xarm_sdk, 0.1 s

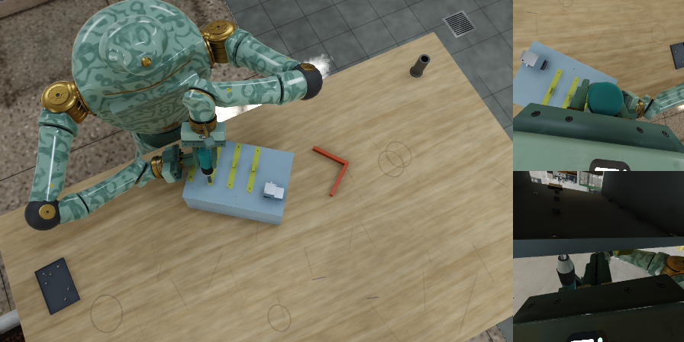R 392 53 194, 26 94 23, -86 34 -39, 2. L 455 47 296, 44 -24 -87, -41 -91 4, 34. Base. Camera 864 8 1384, -29 13 -95, 43 90 0
right.set_servo_cartesian([391.9, 52.5, 194.3, -59.0, 62.8, 12.6])
right.set_gripper_position(14)
left.set_servo_cartesian([454.8, 47.1, 295.9, 177.2, -30.0, -22.9])
left.set_gripper_position(261)
base.move(0.0, 0.0, 0.0)

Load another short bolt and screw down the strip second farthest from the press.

right.set_gripper_position(0)
left.set_servo_cartesian([454.6, 46.9, 295.7, 177.1, -30.0, -22.8])
left.set_gripper_position(9)
